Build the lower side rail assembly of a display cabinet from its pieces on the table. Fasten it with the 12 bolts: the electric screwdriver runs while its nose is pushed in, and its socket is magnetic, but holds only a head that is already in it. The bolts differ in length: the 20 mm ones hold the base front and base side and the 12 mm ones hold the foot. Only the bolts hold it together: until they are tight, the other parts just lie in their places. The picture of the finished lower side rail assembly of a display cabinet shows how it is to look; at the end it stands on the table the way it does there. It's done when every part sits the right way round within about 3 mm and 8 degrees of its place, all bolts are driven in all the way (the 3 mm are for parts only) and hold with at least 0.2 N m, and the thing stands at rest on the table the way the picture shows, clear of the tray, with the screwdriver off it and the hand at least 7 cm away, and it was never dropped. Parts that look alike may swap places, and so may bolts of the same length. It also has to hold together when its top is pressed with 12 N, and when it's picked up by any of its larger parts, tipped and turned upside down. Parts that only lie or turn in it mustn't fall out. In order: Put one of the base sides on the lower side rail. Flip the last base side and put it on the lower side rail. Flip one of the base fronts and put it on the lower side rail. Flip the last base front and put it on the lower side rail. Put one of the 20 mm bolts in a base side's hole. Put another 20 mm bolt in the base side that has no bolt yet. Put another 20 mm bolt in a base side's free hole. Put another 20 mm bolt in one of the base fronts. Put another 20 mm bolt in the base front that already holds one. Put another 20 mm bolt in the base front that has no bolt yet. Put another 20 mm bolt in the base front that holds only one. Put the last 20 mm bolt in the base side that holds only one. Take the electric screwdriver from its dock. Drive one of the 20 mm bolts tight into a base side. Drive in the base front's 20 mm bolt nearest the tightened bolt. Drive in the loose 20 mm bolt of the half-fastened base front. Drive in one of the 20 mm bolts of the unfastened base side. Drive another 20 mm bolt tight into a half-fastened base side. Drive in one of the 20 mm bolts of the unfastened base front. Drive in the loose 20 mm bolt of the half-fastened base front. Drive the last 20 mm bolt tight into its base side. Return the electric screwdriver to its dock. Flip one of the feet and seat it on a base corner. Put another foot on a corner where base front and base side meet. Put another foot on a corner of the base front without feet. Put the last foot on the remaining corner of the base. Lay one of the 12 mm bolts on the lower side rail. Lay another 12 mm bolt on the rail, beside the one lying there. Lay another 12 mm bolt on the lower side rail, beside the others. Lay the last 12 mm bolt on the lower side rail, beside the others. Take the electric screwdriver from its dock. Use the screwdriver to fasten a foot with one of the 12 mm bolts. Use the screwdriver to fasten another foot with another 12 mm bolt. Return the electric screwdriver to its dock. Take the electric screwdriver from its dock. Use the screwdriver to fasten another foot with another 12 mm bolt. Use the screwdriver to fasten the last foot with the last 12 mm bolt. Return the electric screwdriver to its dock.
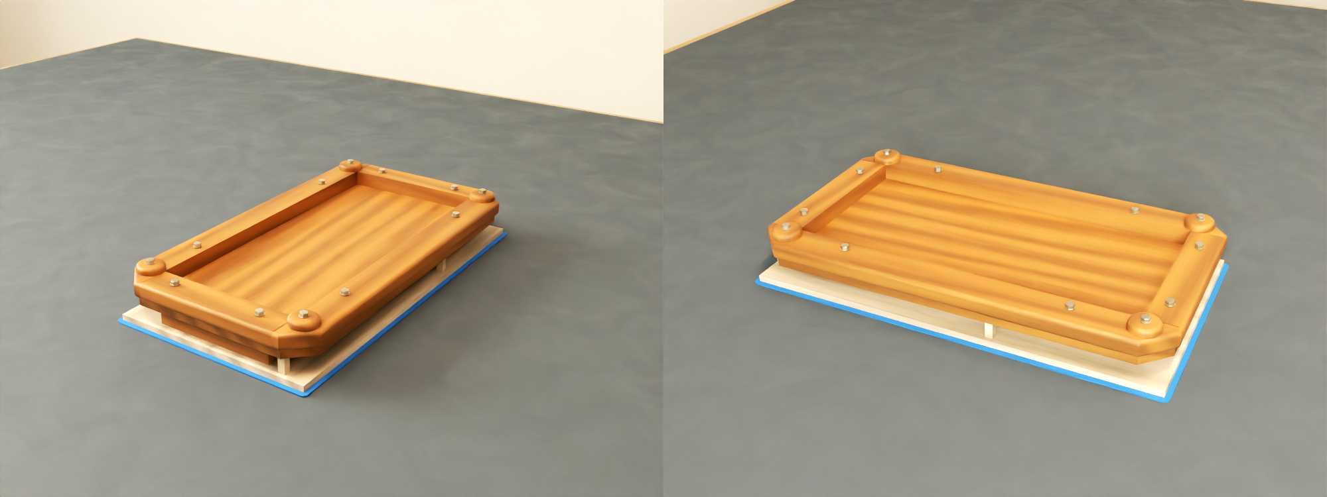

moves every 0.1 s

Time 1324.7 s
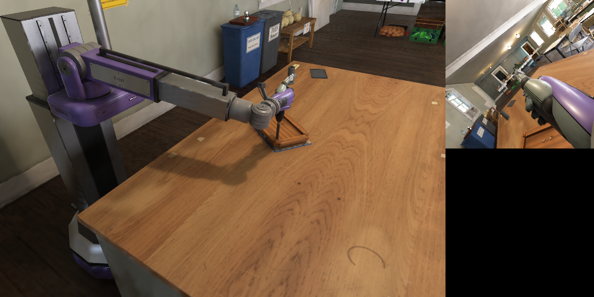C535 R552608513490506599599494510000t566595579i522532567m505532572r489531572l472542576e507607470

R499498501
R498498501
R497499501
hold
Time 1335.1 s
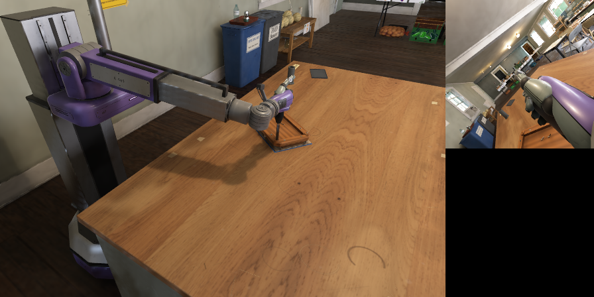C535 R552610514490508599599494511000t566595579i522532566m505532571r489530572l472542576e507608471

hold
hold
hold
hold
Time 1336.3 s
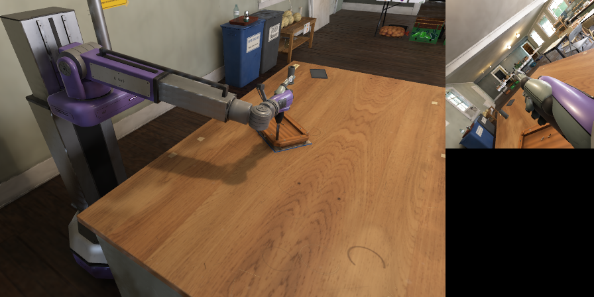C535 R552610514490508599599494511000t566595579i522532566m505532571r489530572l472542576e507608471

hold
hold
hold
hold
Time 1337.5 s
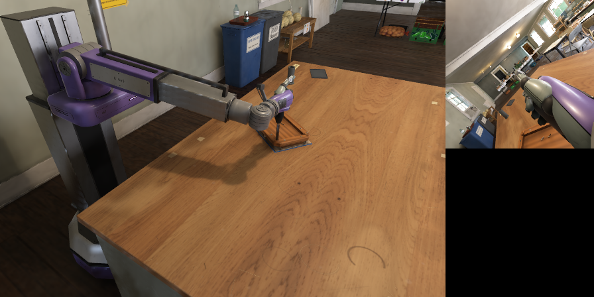C535 R552610514490508599599494511000t566595579i522532566m505532571r489530572l472542576e507608471

hold
hold
hold
hold
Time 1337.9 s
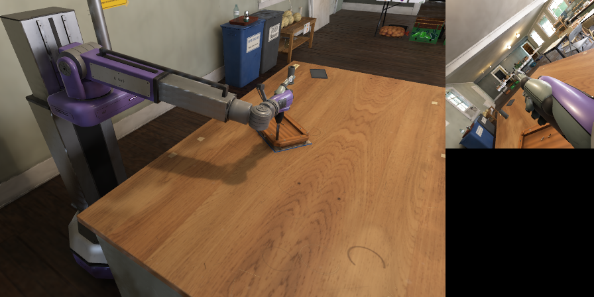C535 R552610514490508599599494511000t566595579i522532566m505532571r489530572l472542576e507608471

hold
hold
hold
hold
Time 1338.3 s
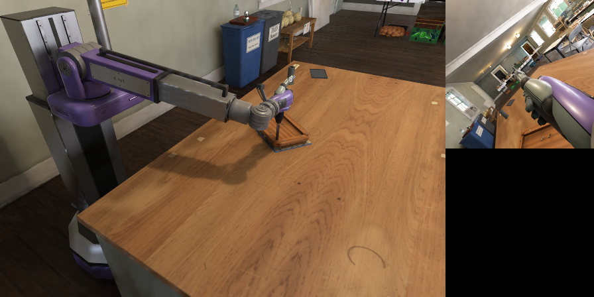C535 R552610514490508599599494511000t566595579i522532566m505532571r489530572l472542576e507608471

hold
hold
hold
hold
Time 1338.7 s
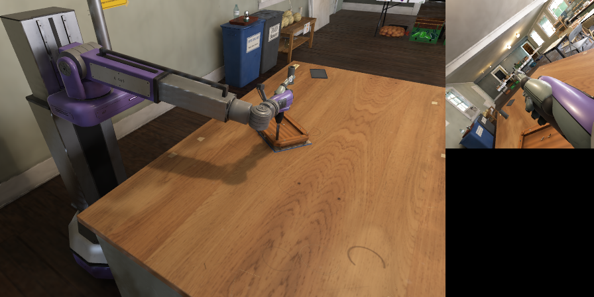C535 R552610514490508599599494511000t566595579i522532566m505532571r489530572l472542576e507608471

hold
hold
hold
hold
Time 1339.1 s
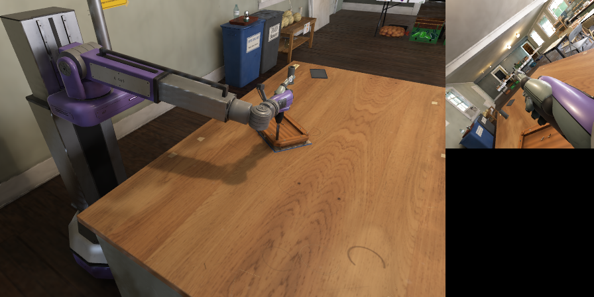C535 R552610514490508599599494511000t566595579i522532566m505532571r489530572l472542576e507608471

hold
hold
R499496500
R499488499
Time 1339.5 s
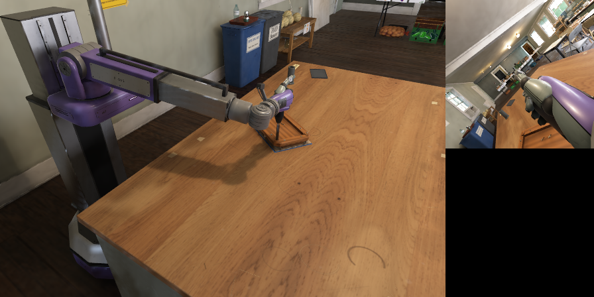C535 R552610514490508599599494511000t566595579i522532566m505532571r489530572l472542576e507608471

R499474499
R498458499501500500500
R499456510
R502466526500501500500
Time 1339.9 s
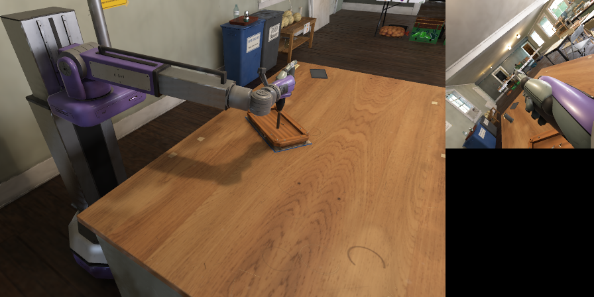C535 R552595516490506599599494510000t566595579i522532566m505532571r489530572l472542576e507597472

R506479542500502500500
R508491550500503500500
R508496554
R507499555500502500500
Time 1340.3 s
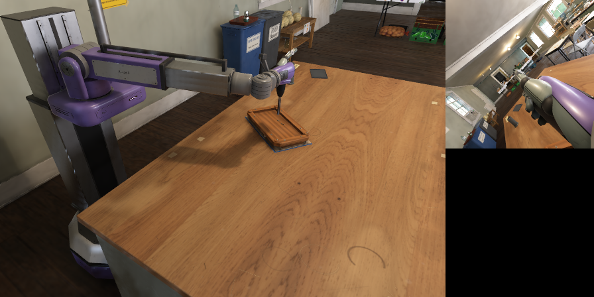C535 R556592537492506600600494508000t566595579i522532566m505532571r489530572l472542576e508593489

R507499554500503500500
R508498554500503500500
R508498554500503500500
R508498555500503500500
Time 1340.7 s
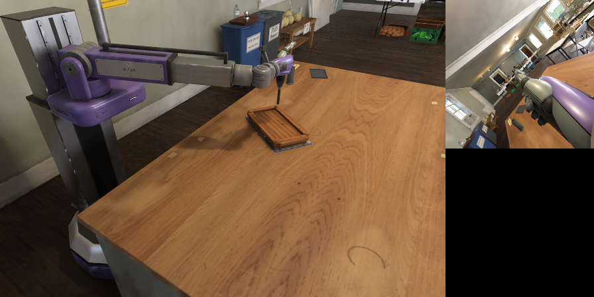C535 R560592557495505600600495505000t566595579i522532566m505532571r489530572l472542576e509593509

R508498555499503499500
R507498554499503499500
R507498555499503500500
R507498553500503500500
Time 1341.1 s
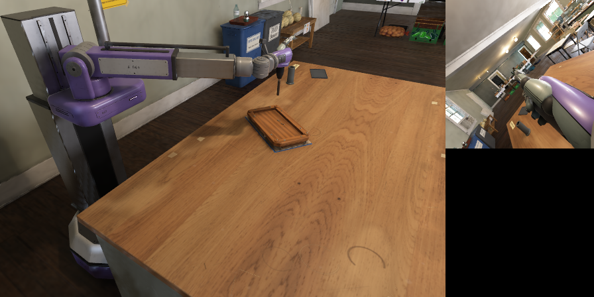C535 R564592582499505600600494501000t566595579i522532566m505532571r489530572l472542576e511593529

R508498554500503500500
R508498554
R508498555499503500500
R508498555499503500500
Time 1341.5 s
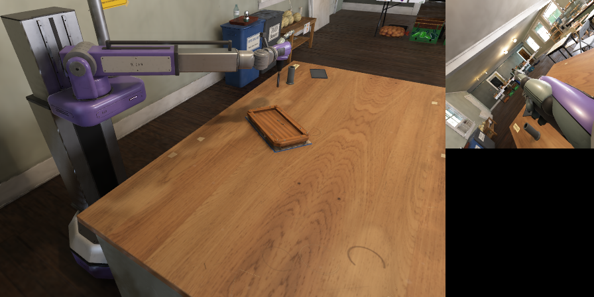C535 R568592604502504600600494498000t566595579i522532566m505532571r489530572l472542576e514593549

R508498554499503500500
R508497555500503500500
R508497554500503500500
R508498554499503500500
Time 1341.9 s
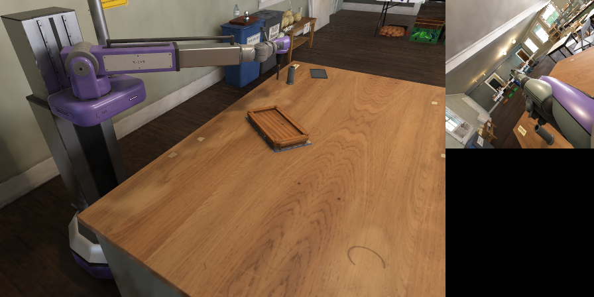C535 R571591627505504600600495495000t566595579i522532566m505532571r489530572l472542576e516593569

R508498550
R507498543499502500500
R505498529
hold
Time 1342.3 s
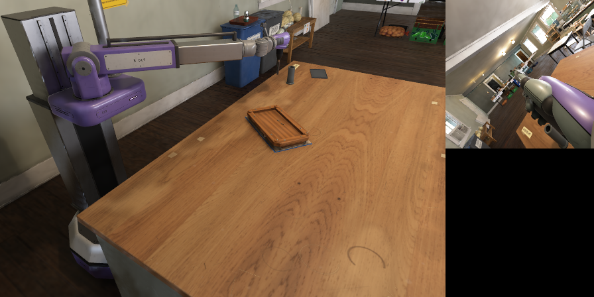C535 R574591642507504600600495493000t566595579i522532566m505532571r489530572l472542576e519593585

R499498502
hold
hold
hold
B500505500
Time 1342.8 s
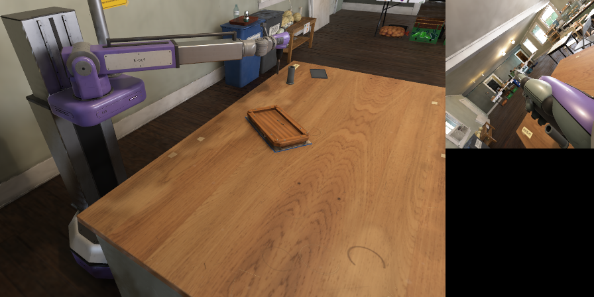C535 R574591642507504600600495493000t566595579i522532566m505532571r489530572l472542576e519593586

B500516500
B500530500
B500543500
R500499501 B500552500
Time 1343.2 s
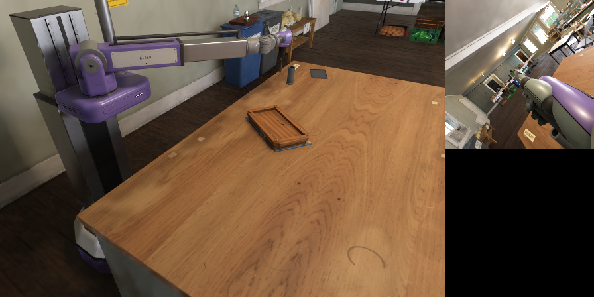C535 R580591652507504600600495493000t566595579i522532566m505532571r489530572l472542576e526593595

B501557500
B501559500
B500556500
B500550500
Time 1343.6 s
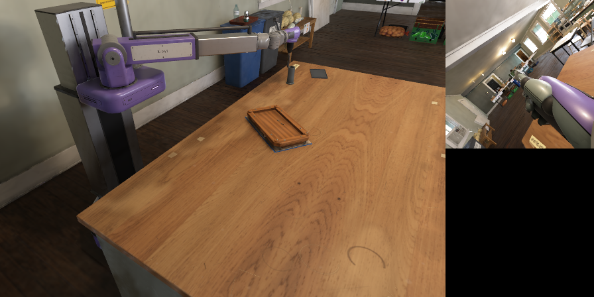C535 R593592669507504600600495493000t566595579i522532566m505532571r489530572l472542576e539593615

B500540500
B500526500
B500511500
hold
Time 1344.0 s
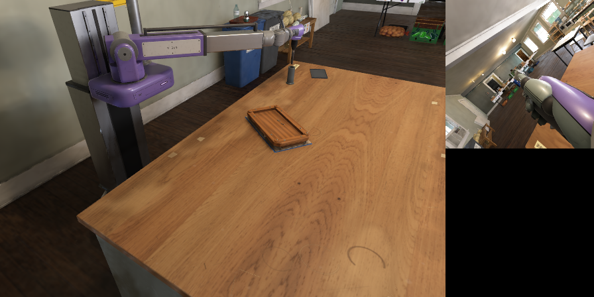C535 R601592681507504600600495493000t566595579i522532566m505532571r489530572l472542576e545593624

hold
hold
hold
hold
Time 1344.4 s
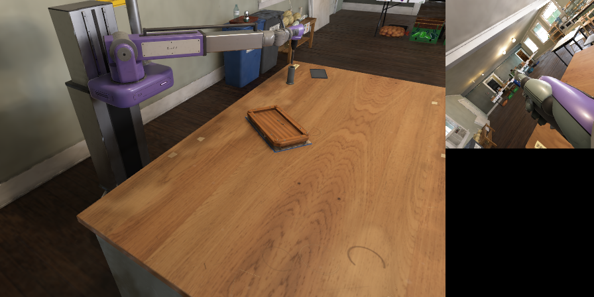C535 R601591681507504600600495493000t566595579i522532566m505532571r489530572l472542576e546593624

hold
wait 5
R500501500498500500500
R501504501
R500503501498500500500
